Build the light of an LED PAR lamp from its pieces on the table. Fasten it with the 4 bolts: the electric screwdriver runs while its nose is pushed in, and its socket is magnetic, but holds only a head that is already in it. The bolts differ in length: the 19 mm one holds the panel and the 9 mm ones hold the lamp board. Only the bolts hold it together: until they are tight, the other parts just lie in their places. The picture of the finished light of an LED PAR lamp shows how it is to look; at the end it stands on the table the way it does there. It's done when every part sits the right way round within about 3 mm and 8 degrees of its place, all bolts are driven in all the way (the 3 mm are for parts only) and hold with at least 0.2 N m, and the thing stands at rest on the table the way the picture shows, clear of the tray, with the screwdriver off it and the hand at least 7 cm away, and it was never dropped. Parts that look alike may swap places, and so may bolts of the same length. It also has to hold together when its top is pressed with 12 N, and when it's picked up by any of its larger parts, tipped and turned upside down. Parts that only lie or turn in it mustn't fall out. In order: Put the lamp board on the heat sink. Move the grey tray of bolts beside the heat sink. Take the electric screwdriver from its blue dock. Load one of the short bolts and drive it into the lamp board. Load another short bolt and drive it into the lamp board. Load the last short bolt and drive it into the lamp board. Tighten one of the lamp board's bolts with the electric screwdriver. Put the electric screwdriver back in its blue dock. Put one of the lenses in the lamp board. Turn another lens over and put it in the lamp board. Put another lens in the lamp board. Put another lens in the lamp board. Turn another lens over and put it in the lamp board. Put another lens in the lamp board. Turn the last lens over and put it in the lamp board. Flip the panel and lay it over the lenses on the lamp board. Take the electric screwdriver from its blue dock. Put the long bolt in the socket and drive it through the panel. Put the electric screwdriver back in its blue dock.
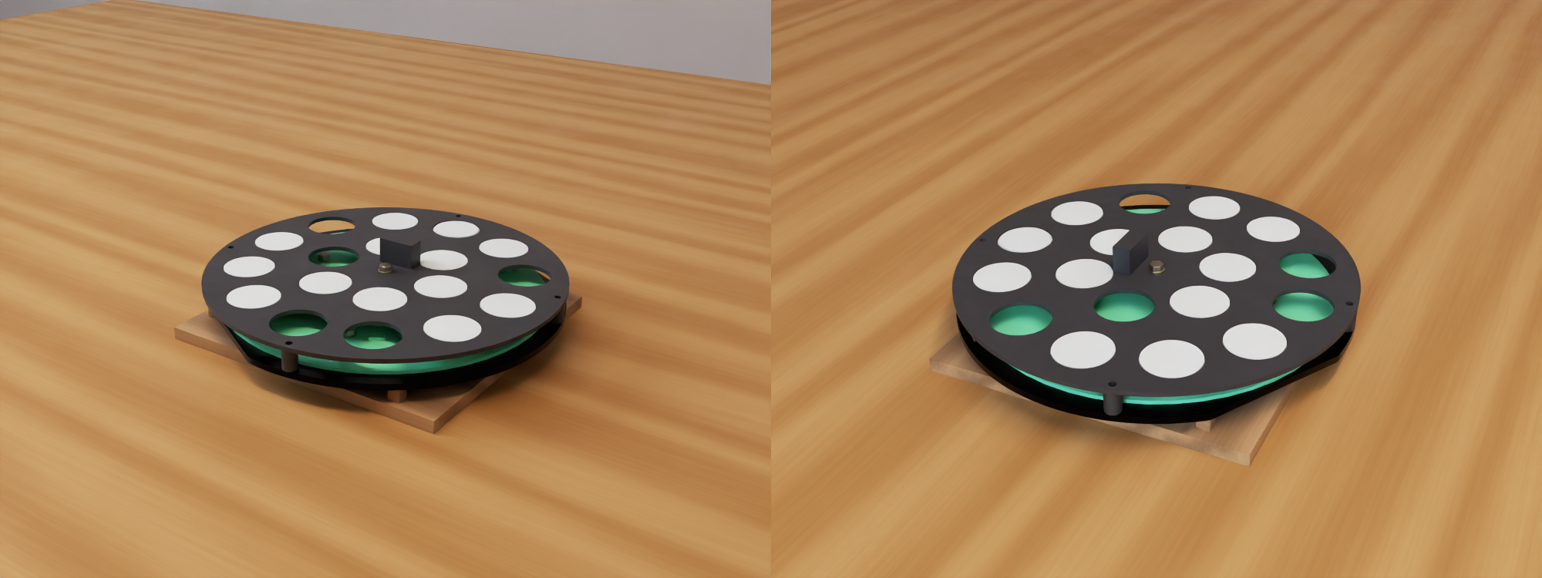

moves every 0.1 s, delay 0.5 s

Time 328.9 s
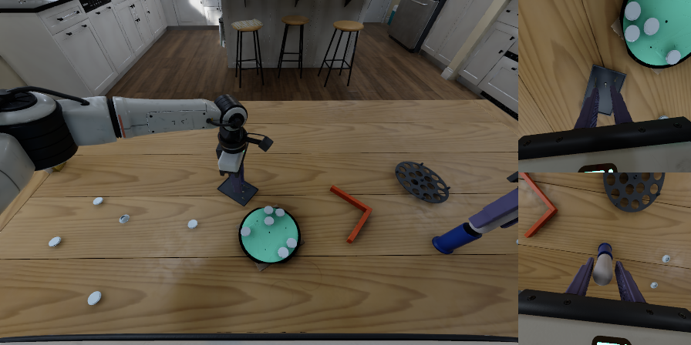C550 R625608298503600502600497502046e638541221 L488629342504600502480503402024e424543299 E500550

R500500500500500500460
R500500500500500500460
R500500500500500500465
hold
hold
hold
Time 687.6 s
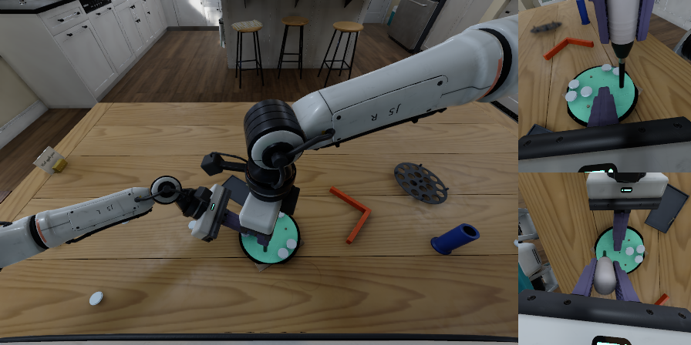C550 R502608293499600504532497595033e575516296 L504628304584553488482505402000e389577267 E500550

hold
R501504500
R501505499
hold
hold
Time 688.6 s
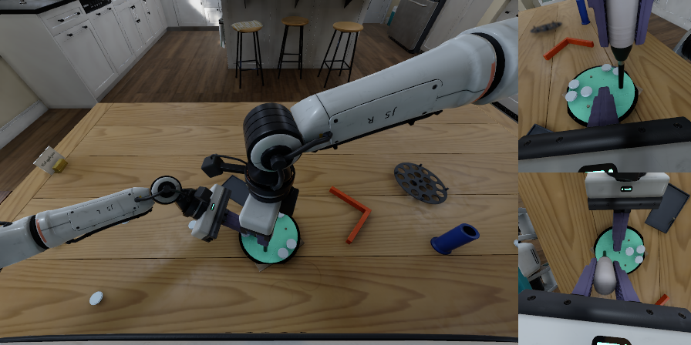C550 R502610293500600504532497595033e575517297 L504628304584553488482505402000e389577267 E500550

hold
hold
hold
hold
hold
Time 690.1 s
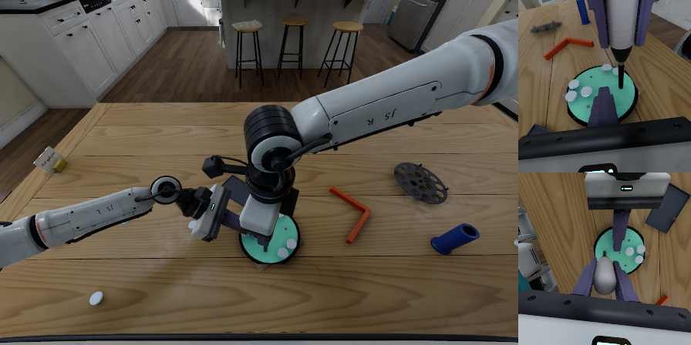C550 R502610293500600504532496595033e575517297 L504628304584553488482505402000e389577267 E500550

hold
hold
hold
hold
hold
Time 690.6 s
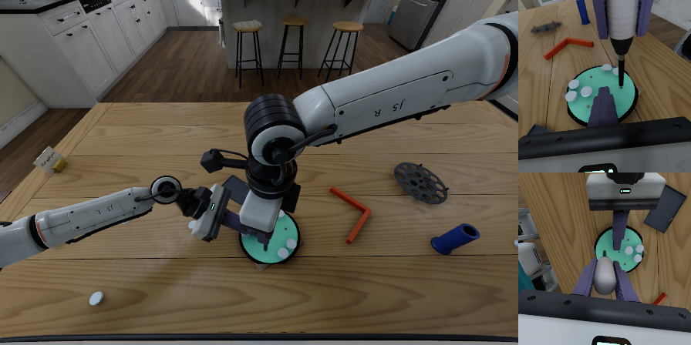C550 R502606293499600504532497595033e576515296 L504628304584553488482505402000e389577267 E500550

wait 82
R500495501 L499501500
R501484501 L498492500
R507476501500502500500 L493481500
R520476501500507500500 L484472500501501501500
R533481501500512500500e534488484 L475474497501503502508
R542487501500516500500 L465486490502506504500
R547492501500518500500 L458497483503509505510
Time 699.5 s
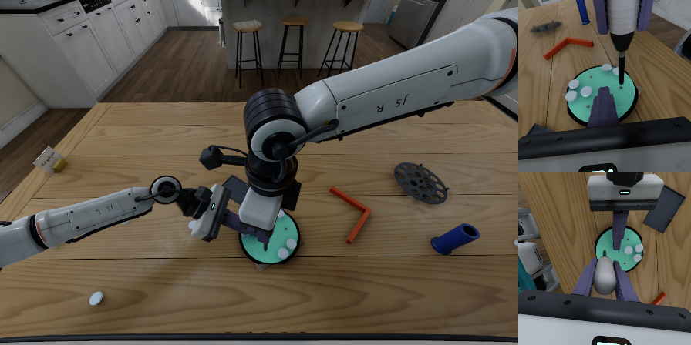C550 R502603293499600504532497595033e577514295 L504627304583554488482505402000e389577266 E500550

R549493501500518499500 L455502481503510505500
R550492502499518499500 L454503481503510505505
R548493502499518499500e541504467 L453503480503510505500
R547493502500517499500 L454503479503510505505
R547492502500517499500 L454503479502510505500
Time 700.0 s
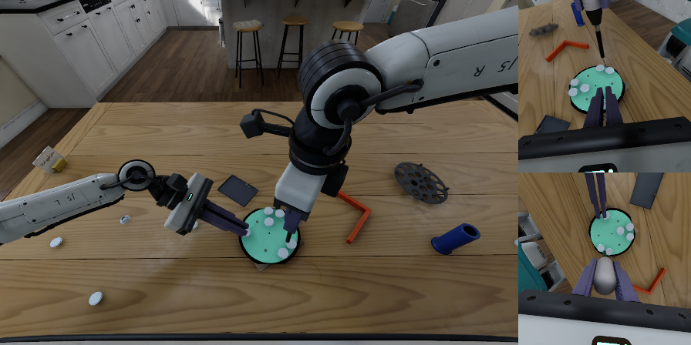C550 R521594294499600504554497584033e597509286 L488617300579559484474507404010e379567261 E500550

R547492502500518499500 L454502479502511505504
R548492503500518499500 L453502479502511505500
R549492503500518499500e525514463 L453503479502511505505
R549494502499518499500 L453504480502511505500
R548495501500518499500 L452504480502510505505
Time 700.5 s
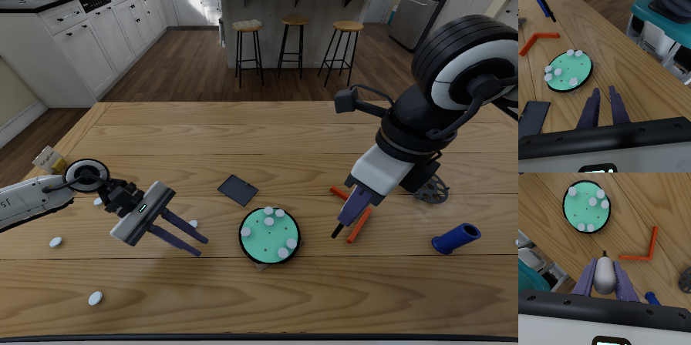C550 R548589296500600504578497562033e620513267 L464618288569568474457510410020e369558248 E500550

R549494500500517499500 L453503480501510505500
R549492500500517499500 L454501481501511505505
R549493501500518499500 L454502481501511504500
R549493503500518499500 L457504481501510504503
R549492503499518499500 L463507483500509504500
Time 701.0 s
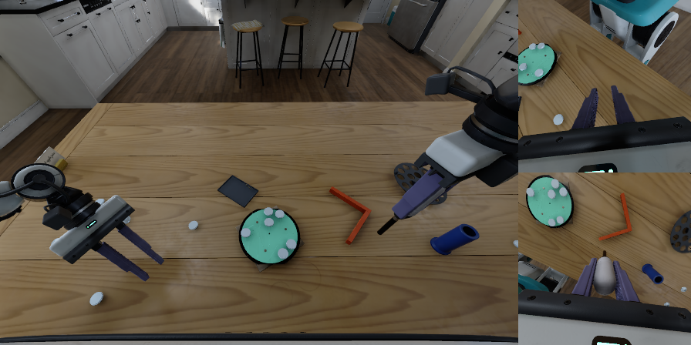C550 R575587297501600503595498532033e633524246 L438620276557575465439509421034e364548237 E500550

R547493502499516499500 L472511488500508503500
R541497502500513498500 L484515494
R535500501500509498500 L493515497
R530501501 L498509499
R526502501500501499500
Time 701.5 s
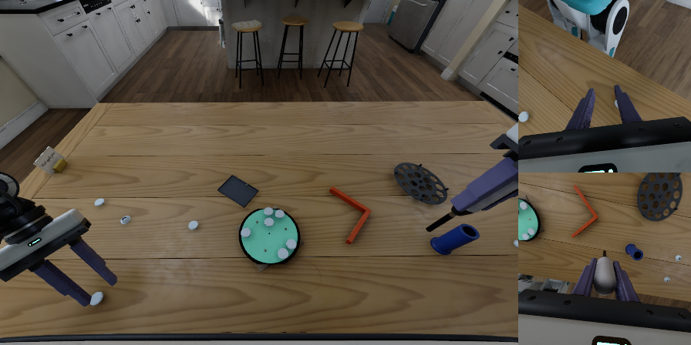C550 R603583297502600502600498499033e637534231 L415622265544579457425506434042e362541228 E500550

R522504501
R516503501
R508501501
hold
hold
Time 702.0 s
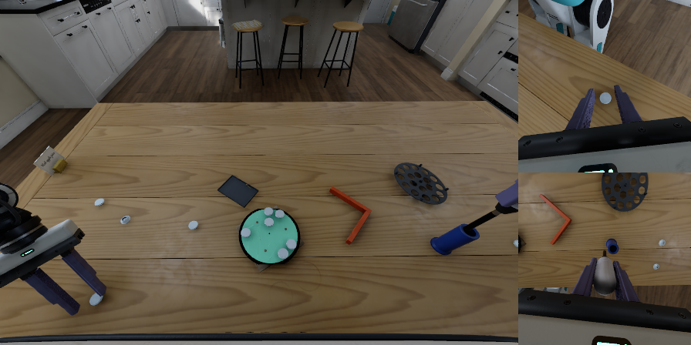C550 R622584297503600501599497485033e638537226 L411628263541580456423505437042e362541229 E500550

hold
hold
hold
hold
hold
hold
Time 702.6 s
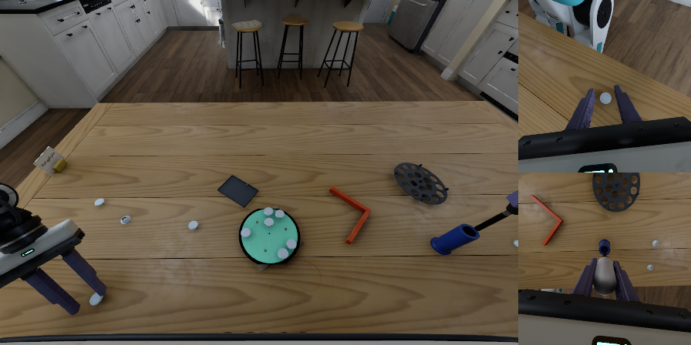C550 R626585297504600501599496485033e638538225 L411628263541580456423505437042e362541229 E500550

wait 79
R500502500
R499511500
R499522500
R500530500
R500533500
R501534500
R502533500
R501528501
R500520501
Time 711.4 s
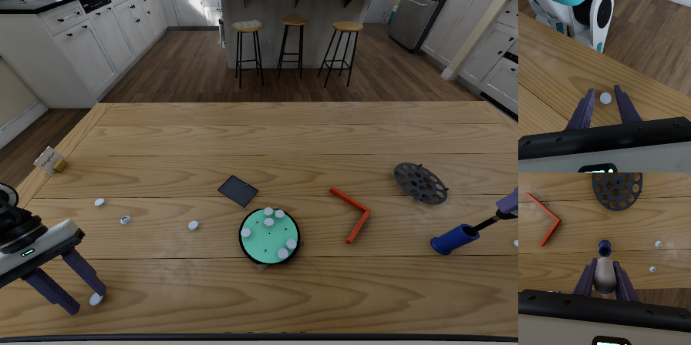C550 R626594297504600501599496485033e638539223 L411628263541580456423505437042e362541229 E500550

R499509501
hold
hold
hold
hold
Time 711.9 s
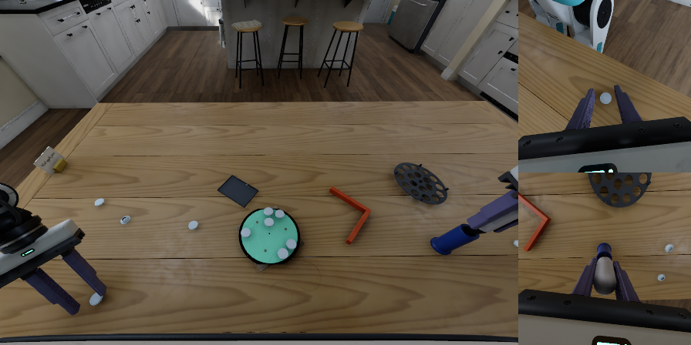C550 R626611298504600501599496485033e638540222 L411628263541580456423505437042e362541229 E500550

hold
R500500499
hold
R499501500
R499502501
R499502500
R500502500
R500502500
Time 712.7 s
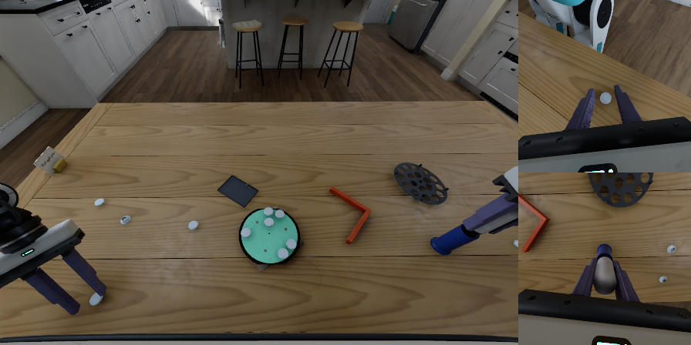C550 R626611298504600501599496485033e638540221 L411628263541580456423505437042e362541229 E500550

R500499500
hold
hold
hold
hold
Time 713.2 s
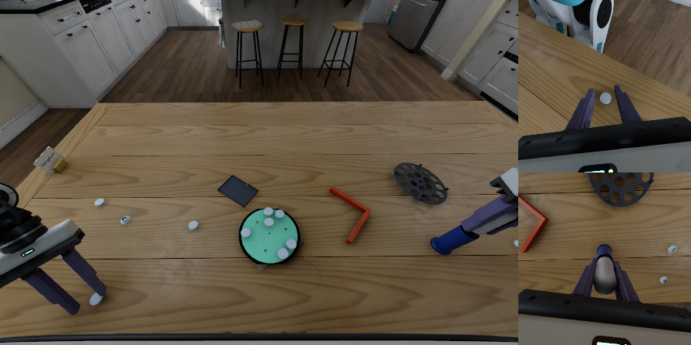C550 R626612298504600501599496485033e638540222 L411628263541580456423505437042e362541229 E500550

hold
hold
hold
hold
hold
hold
hold
R499500500500500500525
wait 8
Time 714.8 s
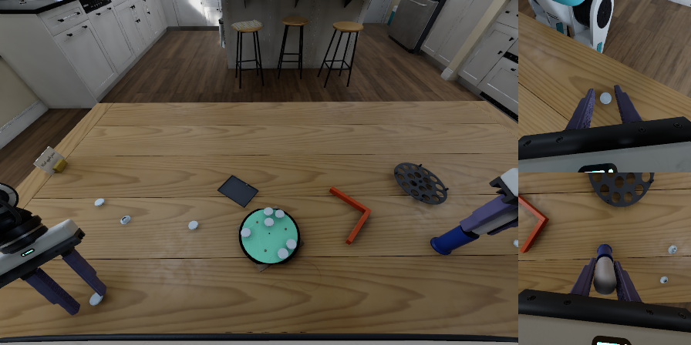C550 R626612298504600501599496485058e638540222 L411628263541580456423505437042e362541229 E500550

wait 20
R500499500 L500501500500500500503
R501493500 L500505500
R501484500 L499511500500500500497
R500472499 L499513500500500500497
R499462499 L500511500
R499458499 L500506500500500500497
R500457500
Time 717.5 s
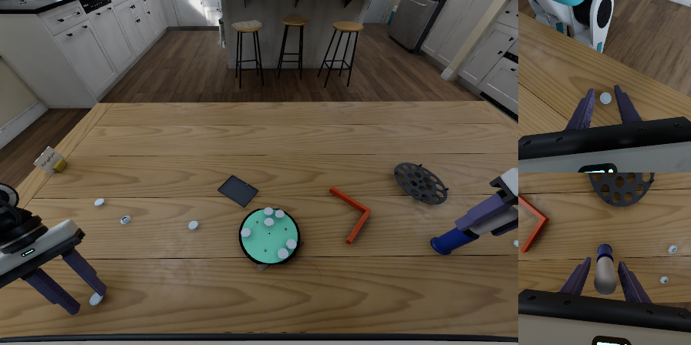C550 R626611298504600501599496485058e638540222 L411629263541580456423505437045e362542229 E500550

R500464500 L500500500500500500497
R500475501 L500500500500500500497
R500487501 L500500500500500500497
hold
L500500500500500500497
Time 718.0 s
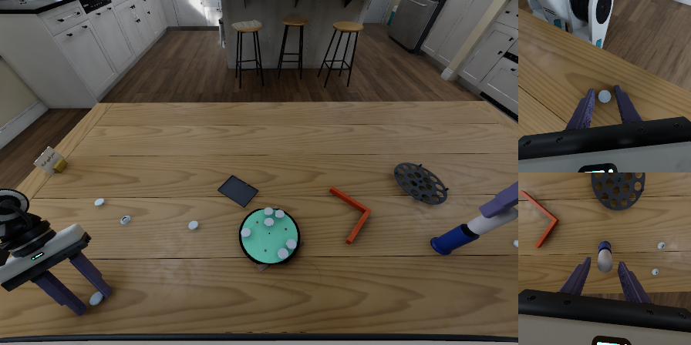C550 R626591297504600502599496485058e638539223 L411633263541579455423505437038e363544230 E500550

hold
L500500500500500500497
hold
L500500500500500500497
hold
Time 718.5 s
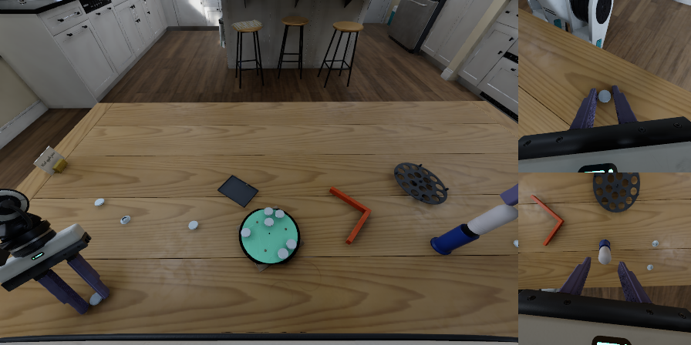C550 R626584298504600501599496485058e638537225 L411633263541579455423505437030e363544230 E500550

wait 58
R504500498501501500497 L501496500
R514501493502503500500 L502486501
R524503487503505499500 L507478503
R533509482504506498497e498517473 L518477506501502500500
R538515480505507497500 L529480509500503500500
R540520480505507497497 L538483513500504500500
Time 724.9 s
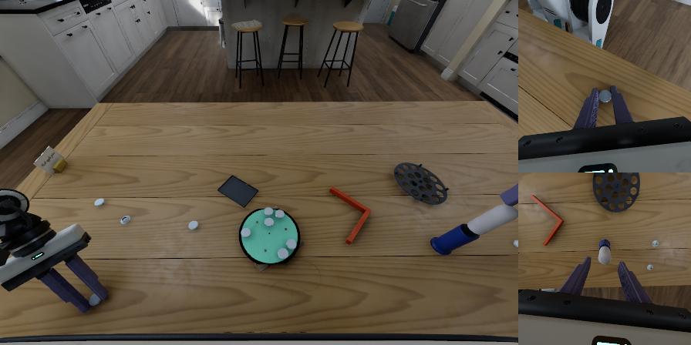C550 R626584298504600501599496485058e638538224 L411633263541579455423505437026e363544230 E500550

R539524481505507497500e492517470 L543487515500504500500
R537528482505507498497 L545490515500504500500
R535530482505507498500 L546491514500504500500
R535532482504507498497e490514476 L545492513500504500500
R535533483504506498500 L545492513500504500500
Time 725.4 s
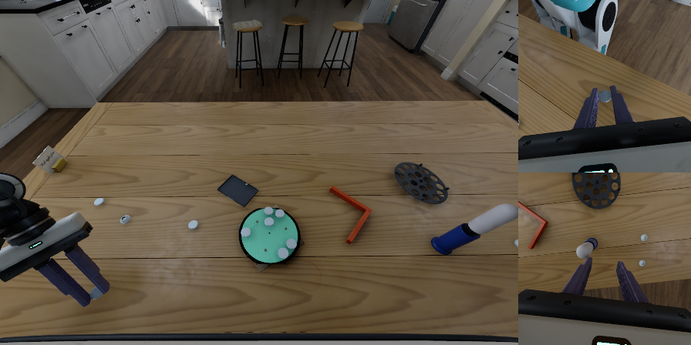C550 R642588289507599508596495474050e636545209 L420622267539580455421505439026e363545234 E500550

R533536485505505498500 L546494513500504499500
R529539486505505498500e491511485 L546496514500504499500
R527541487504505498500 L545497515500504500500e530514540
R524540489504505499500 L546498515500504500500
R518536491503504499503 L546498515501504499500
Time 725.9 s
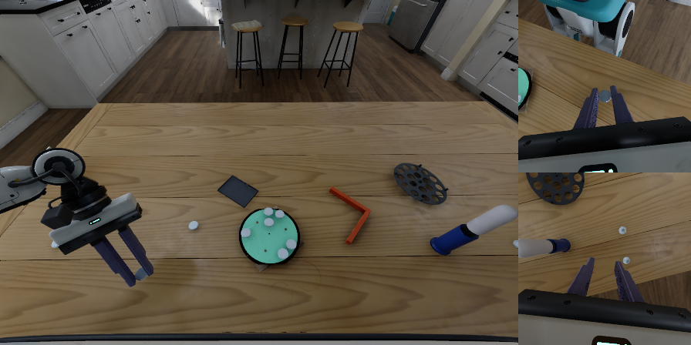C550 R663605279512598516592495461044e631554196 L445617274535580452416504446026e371559253 E500550

R511529495502503499500 L546499514501504499500
R506524498e498507501 L546501514500504500500
R502518500 L546503515500504500500
R500509500500500500497 L546505515501504499500
L546506515501504499500
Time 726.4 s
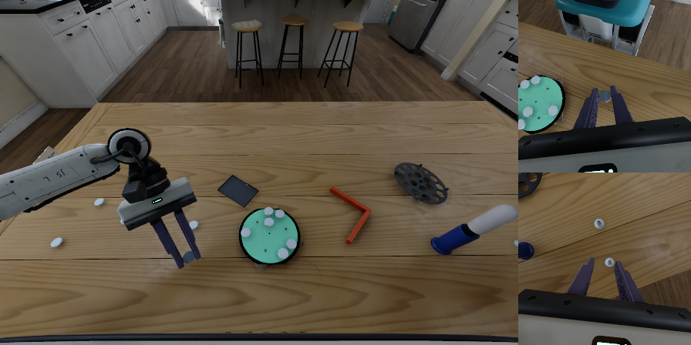C550 R678626272515596522588497452044e628558191 L470615282531580449412504453026e389567274 E500550

L546508515500504499500
L544510516501503500500
L540512515501503500500
R500500500 L533514511501503499500
L520516507
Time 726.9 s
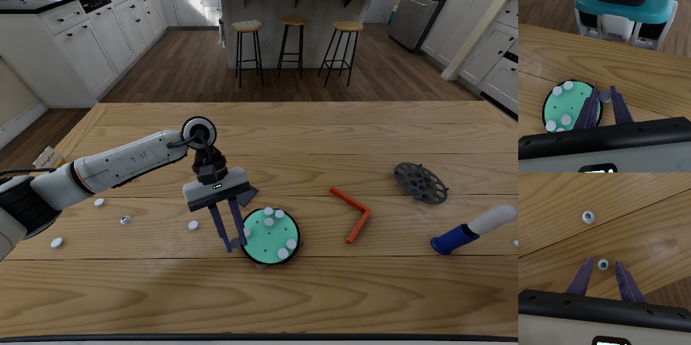C550 R680636271516596522587497451047e628560192 L496616289527580446408504461026e415570289 E500550

L508515504
R500499500500500500503 L502508502
hold
R500500500 L500501500
hold
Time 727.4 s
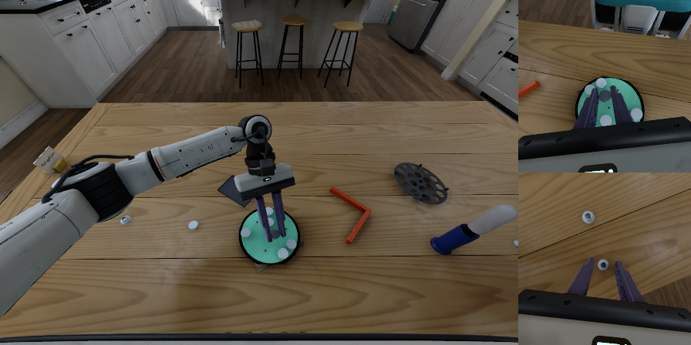C550 R680636271516596522587497451044e627560191 L517622296523580444406504467026e437570293 E500550

R500500500500500500497
hold
hold
hold
hold
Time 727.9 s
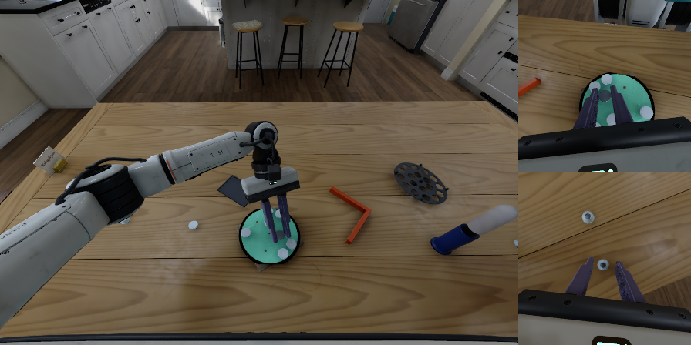C550 R680636271516596522587497451047e628560192 L518625297523580445406504467026e438571293 E500550

hold
hold
R500500500500500500503
hold
hold
R500500500500500500497
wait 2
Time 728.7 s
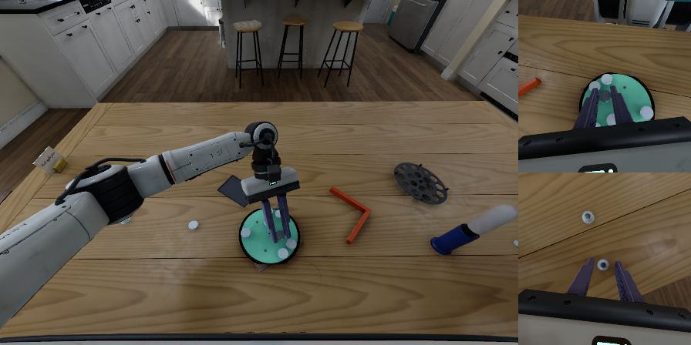C550 R680636271516596522587497451044e628560192 L518625297523580445406504467026e438571293 E500550

hold
hold
hold
hold
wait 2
R500500500500500500503
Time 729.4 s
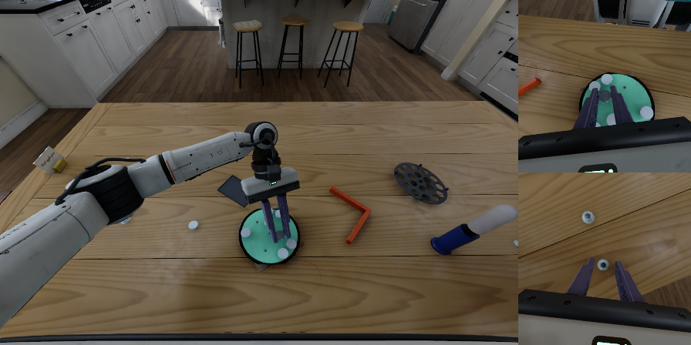C550 R680636271516596522587497451044e628560192 L518625297523580445406504467026e438571293 E500550

hold
hold
R500500500500500500497
hold
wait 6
R500500500500500500503
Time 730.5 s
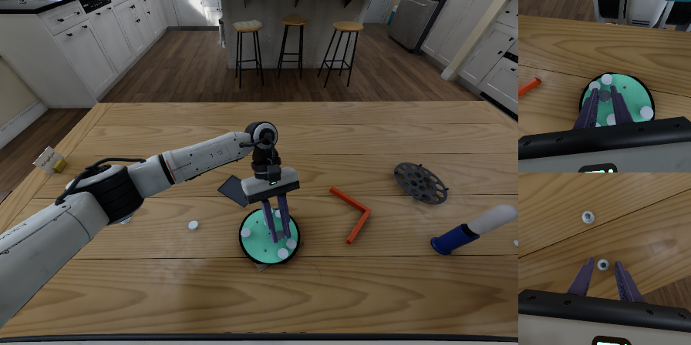C550 R680636271516596522587497451044e628560192 L518625297523580445406504467026e438571293 E500550

hold
hold
hold
R500500500500500500497
hold
hold
R500500500500500500497
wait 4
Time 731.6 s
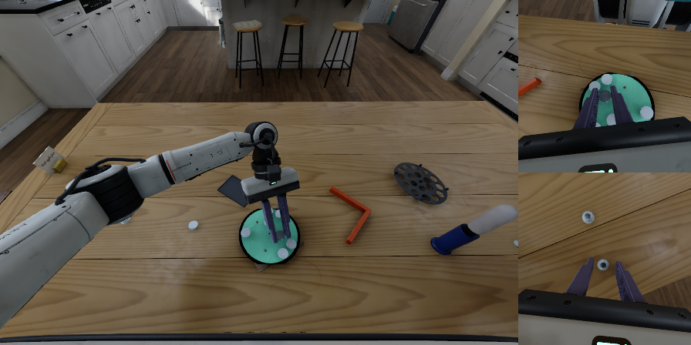C550 R680636271516596522587497451044e628560192 L518625297523580445406504467026e438571293 E500550

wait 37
L500501500
L500503499
L500505499
L500505499
L500504500
L500503500
L500502500
L500502500
L500503500
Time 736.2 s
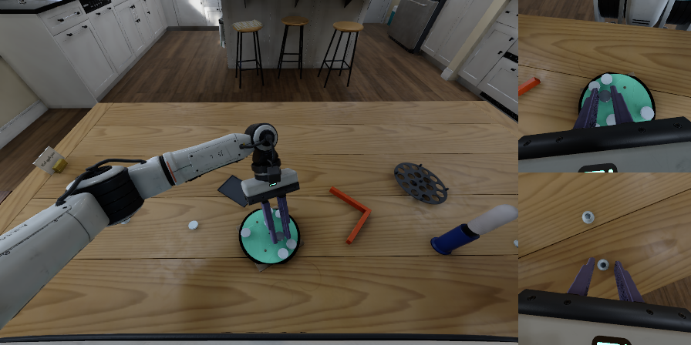C550 R680636271516596522587497451042e628560192 L518627296523580445406504467026e438572293 E500550

L500503500
L500502500
L500502500
L500503500
L500500500
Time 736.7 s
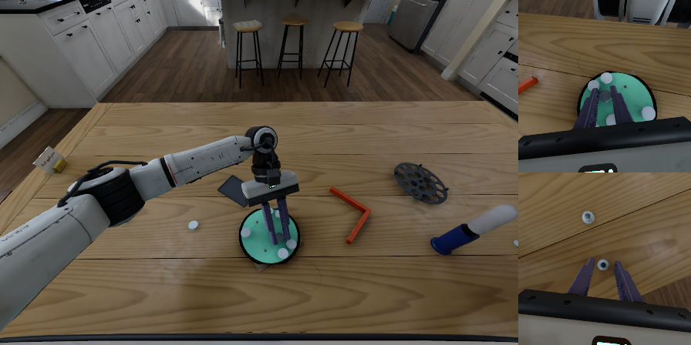C550 R680636271516596522587497451042e628560192 L518628296523580445406505467026e438572292 E500550

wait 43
L500500500500500500506
hold
hold
hold
hold
hold
hold
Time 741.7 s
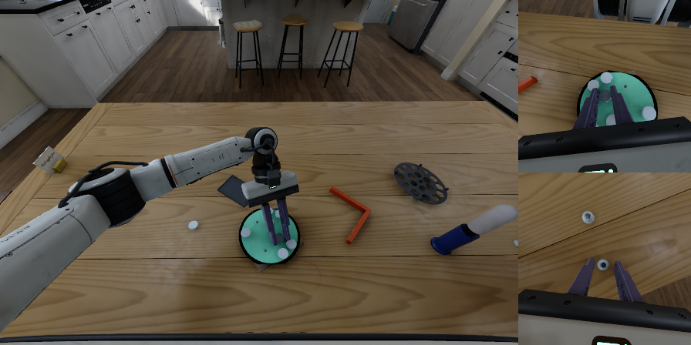C550 R680636271516596522587497451042e628560192 L518629296523580445406504467026e438572292 E500550

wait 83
R500500500500500500497
R500501501
R500502503
R501502504500500500497
R501503503500500500497
R500504502500500500497
R500504501500500500497
R500505500500500500497
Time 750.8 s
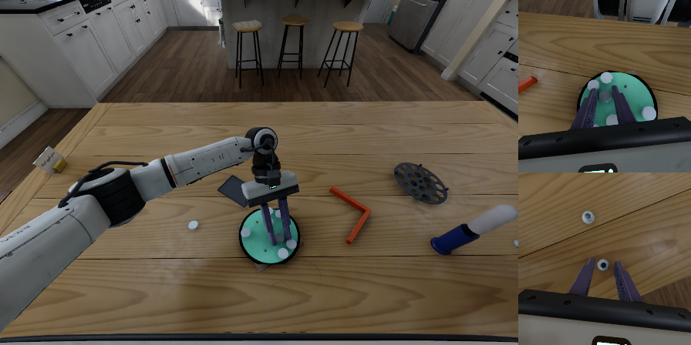C550 R680636271516596522587497451039e628560192 L518629296523580445406504467032e438572292 E500550

R499505500
R500504500
R500503500
R500503500
R500503500
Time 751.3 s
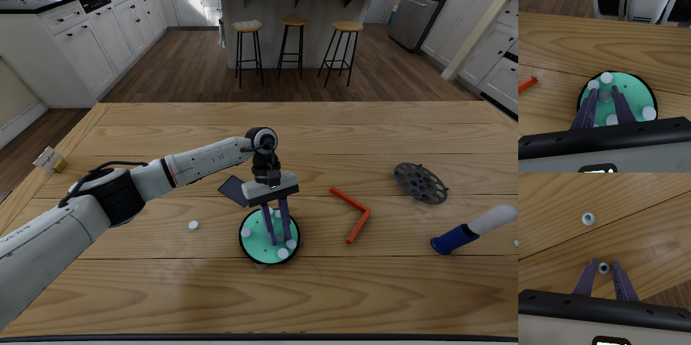C550 R681638272516596522587497451032e628560193 L518629296523580445406504467032e438572292 E500550

R500503500
R500501500
hold
hold
hold
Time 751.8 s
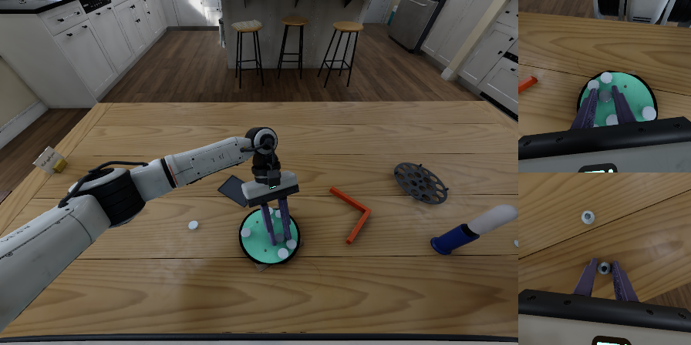C550 R681640273516596522587497451032e629560194 L518629296523580445406505467032e438572292 E500550

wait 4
L500499500
L500495500
R500501500500500500497 L500489500
L500483500
L500479500
L500481500
L500485500
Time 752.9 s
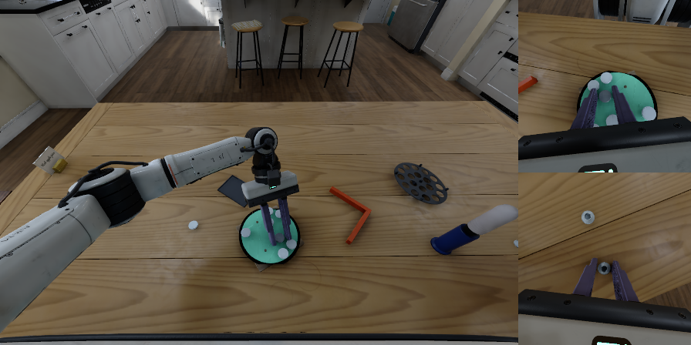C550 R681639272516596522587497451032e629560193 L518628296523580445406505467032e438572292 E500550

R501501500500500500497 L500492500
hold
R501501500500500500497
hold
hold
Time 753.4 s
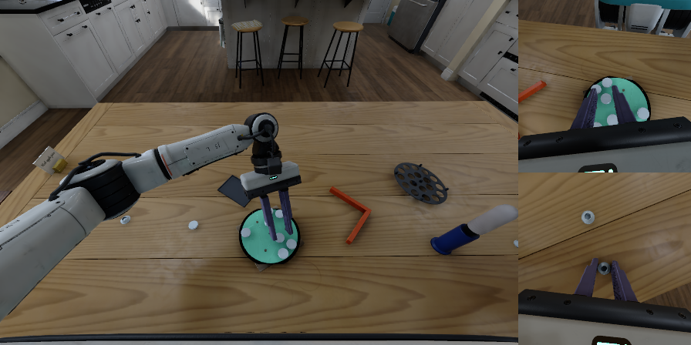C550 R681639272516596522587497451029e629560193 L518618296523580445406505467032e437568294 E500550

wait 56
R500499500 L501500500500498501500
R498489499 L502499500498491503500
R493479498 L503498499495482504500
R480476496497501503500 L504496497491473507500
R467478495494502507500e499496495 L505495497488467509500
R457480495493503509500 L505495497486464510500
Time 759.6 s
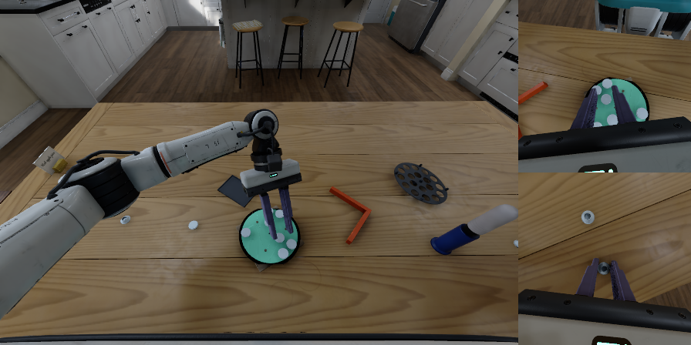C550 R680639272516596522587497451026e629560193 L518618296524580445406504465032e436568294 E500550

R452482495493503509500 L505495497484464509505
R448483496492503509500e502496501 L506494497482465509500
R447483498491503510500 L506495497480466509500
R447483500491503510500e506496511 L505494497479466509500
R447484501491503510500 L505494497478467509500
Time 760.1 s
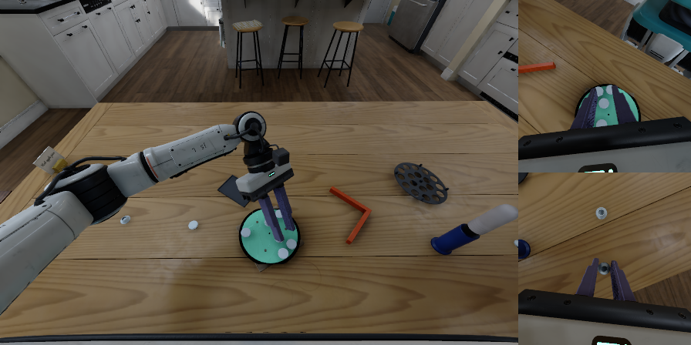C550 R667628270509598515586500448026e628557190 L520616298540575448437482425032e428571292 E500550

R446484503491503510500e509494518 L505494497476469508500
R447485505490503510500 L505495497474470508500
R448485506490503510500e512482525 L505494498473470507500
R448485507490503510500 L505493497472471506503
R448485509490503510500 L504493497470473506500
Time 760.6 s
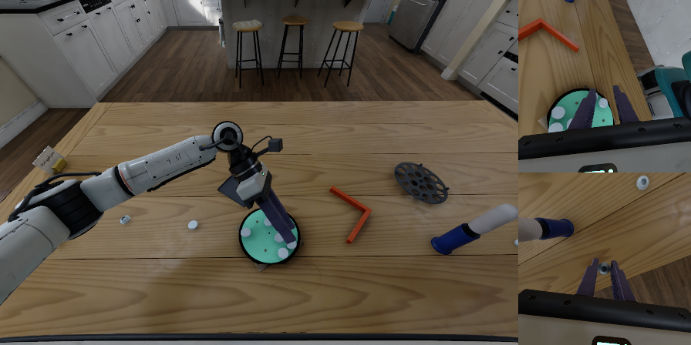C550 R638619268493600500582506443026e630554193 L522615299560566455498445416037e418576287 E500550

R449486511490503509500 L504494498469474506500
R449486513490503509500 L504494498468476505500
R449487513490503509500 L504494497467477504497
R450487516490504509500 L505494497466478503500
R451487519490504509500 L504494498465480503500
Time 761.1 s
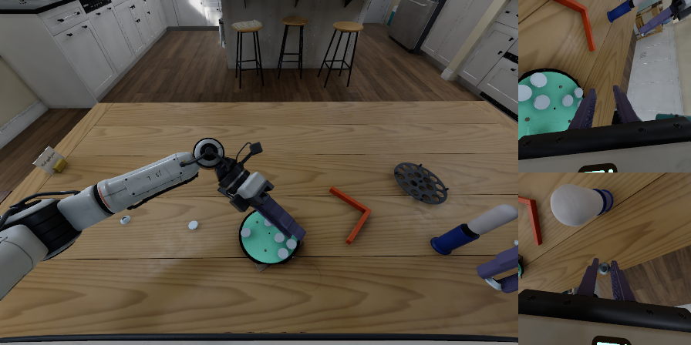C550 R610612271476596483577508437026e636546207 L522614297576553462542416467037e409580280 E500550

R452487521490503509500 L503493498464481502500
R454487522490503508500e490481551 L502493498464482501500
R454488523490503508500 L503493498463484500500
R455490524490503508500 L503493498463486500500
R456492527489502508500e478492550 L503493498462488499500
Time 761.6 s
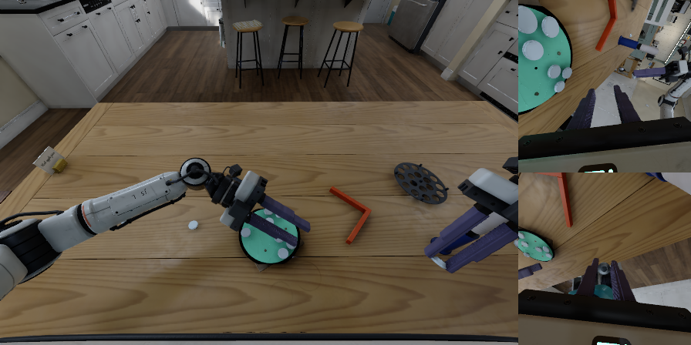C550 R582605278461586467572506431026e638537230 L522613293587537468548422542037e403584273 E500550

R457492529490502508500 L503492498461489497504e495512487
R459494527491502507500e473500542 L503493498461490496500
R464496521492502506500 L503493498461492496500
R472499510496502503500 L502492498461494495500
R480504498 L502494498461495494500
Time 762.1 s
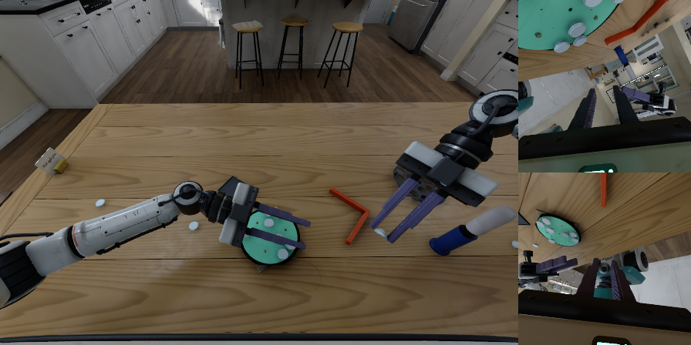C550 R557601290448571452569502428026e629531259 L524611289596517476528473592037e398588265 E500550

R490503496500501501500 L503494500461496493500
R497501499 L503493501461498492500
L503493501461500491500
L502494501462501490500
L502494501467501490500
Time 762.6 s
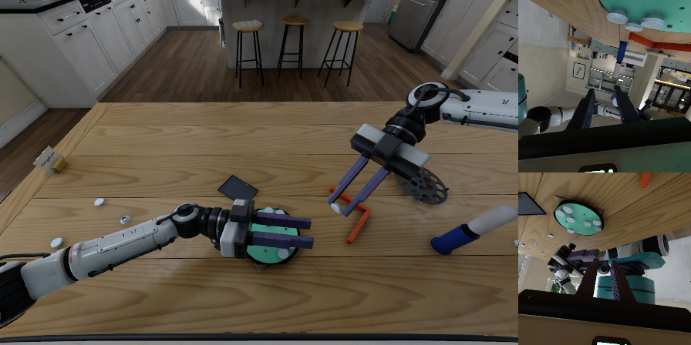C550 R539598297442560446567498426026e619531274 L526603285599495486515544589041e398593258 E500550

L505493502474502492500e509510490
L509492505486501496500
L512492507
L508495504
hold
